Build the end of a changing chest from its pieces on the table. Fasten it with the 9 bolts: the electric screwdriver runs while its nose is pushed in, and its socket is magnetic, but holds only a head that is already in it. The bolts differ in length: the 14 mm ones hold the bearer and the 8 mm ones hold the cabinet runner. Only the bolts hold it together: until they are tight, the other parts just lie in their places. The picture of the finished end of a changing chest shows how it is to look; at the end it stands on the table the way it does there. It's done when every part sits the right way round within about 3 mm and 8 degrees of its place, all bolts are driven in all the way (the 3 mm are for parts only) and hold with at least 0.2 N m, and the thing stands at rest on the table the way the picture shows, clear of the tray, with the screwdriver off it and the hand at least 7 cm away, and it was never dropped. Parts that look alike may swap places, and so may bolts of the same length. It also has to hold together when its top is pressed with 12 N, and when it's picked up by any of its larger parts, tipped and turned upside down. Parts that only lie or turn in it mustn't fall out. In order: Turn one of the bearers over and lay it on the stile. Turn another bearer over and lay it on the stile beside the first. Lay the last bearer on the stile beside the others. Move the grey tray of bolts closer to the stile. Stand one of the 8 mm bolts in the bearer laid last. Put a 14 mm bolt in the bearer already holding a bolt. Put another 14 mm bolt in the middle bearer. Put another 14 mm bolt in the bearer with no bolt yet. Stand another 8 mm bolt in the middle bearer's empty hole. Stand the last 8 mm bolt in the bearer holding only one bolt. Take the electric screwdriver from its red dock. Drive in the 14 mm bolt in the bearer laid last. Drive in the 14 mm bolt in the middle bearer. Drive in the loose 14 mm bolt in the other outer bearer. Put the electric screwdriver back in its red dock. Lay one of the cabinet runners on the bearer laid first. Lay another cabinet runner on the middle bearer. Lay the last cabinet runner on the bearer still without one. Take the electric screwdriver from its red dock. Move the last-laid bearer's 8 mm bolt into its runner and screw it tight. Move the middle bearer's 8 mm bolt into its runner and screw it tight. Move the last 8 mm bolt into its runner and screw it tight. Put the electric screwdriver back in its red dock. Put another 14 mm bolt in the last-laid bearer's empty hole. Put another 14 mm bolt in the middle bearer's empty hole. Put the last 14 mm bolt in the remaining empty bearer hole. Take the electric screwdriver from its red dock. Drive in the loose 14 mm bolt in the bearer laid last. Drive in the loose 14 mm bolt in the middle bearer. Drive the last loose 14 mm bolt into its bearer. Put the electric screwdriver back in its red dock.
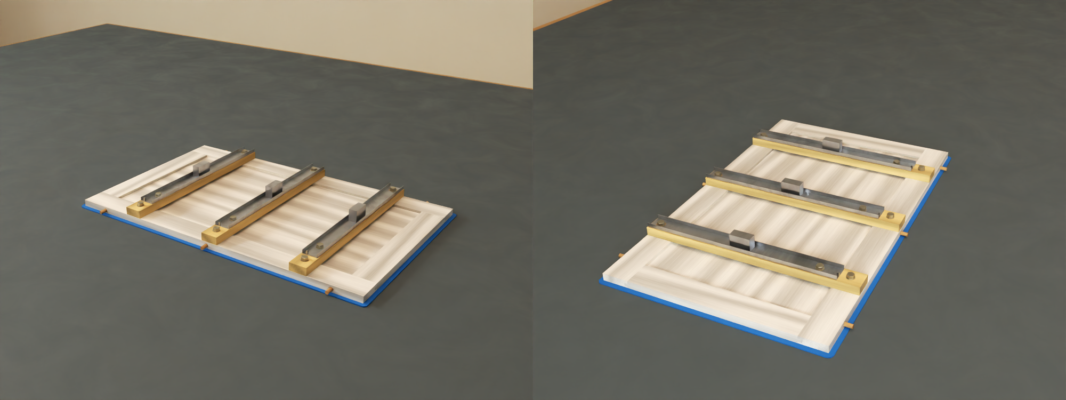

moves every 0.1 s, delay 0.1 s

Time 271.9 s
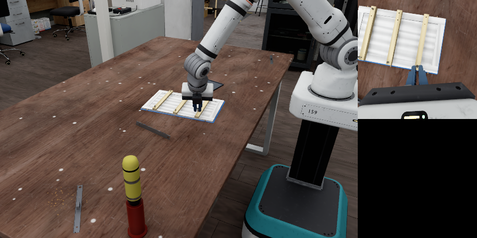C530 R517639507506592539599499488006e572512495

hold
R500500501
hold
hold
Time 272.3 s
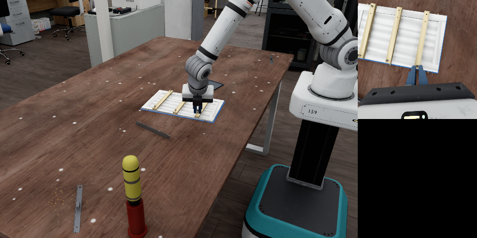C530 R517639506505592539599500488006e571512495

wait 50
R499501499
R498503499
R499504499
R499503500
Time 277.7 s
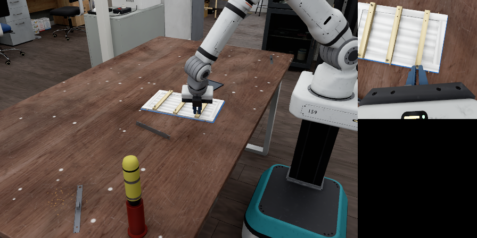C530 R517640506505592539599500488006e571513495

R500501500
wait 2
R500501500
hold
R500502500
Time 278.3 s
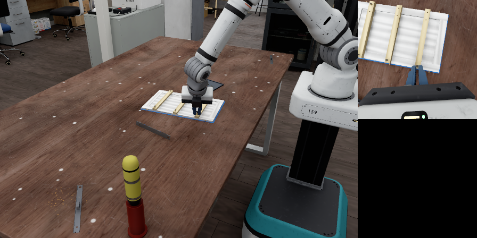C530 R517641506505592539599500488006e570514494

hold
R501502500
R501502501
R500502501
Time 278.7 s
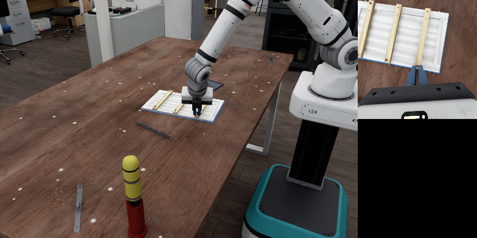C530 R517642506505592539599500488006e570514494

R500502501
R500502500
R501502500
R500502500
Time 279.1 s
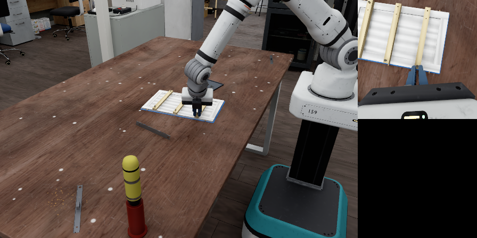C530 R517642506505592539599500488006e570515494

R500503500
R500503500
R500502500
hold
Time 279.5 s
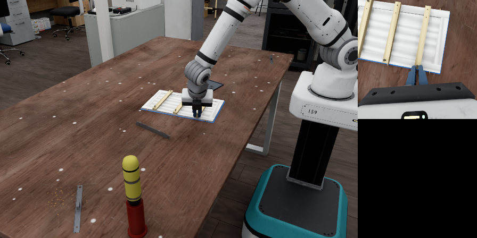C530 R517643506505592539599500488006e569515494

R500501501
R500500500
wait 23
R500500501500500500509
hold
hold
